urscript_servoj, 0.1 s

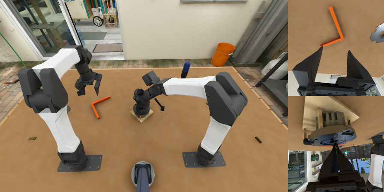R joints 40 11 113 19 57 -37, 337 20 828, 4 73 -68, -100 5 -1, 4. L joints 1 20 78 77 91 -2, 397 298 889, 8 1 -100, 6 100 1, 75. Camera -82 -2 1403, 66 -2 -75, -3 -100 0
servoj([0.6922, 0.1947, 1.9750, 0.3332, 1.0034, -0.6391]) # right
rq_move(243) # right
servoj([0.0161, 0.3517, 1.3684, 1.3457, 1.5816, -0.0400]) # left
rq_move(0) # left

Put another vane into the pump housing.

servoj([0.6921, 0.1947, 1.9750, 0.3314, 1.0033, -0.6388]) # right
rq_move(183) # right
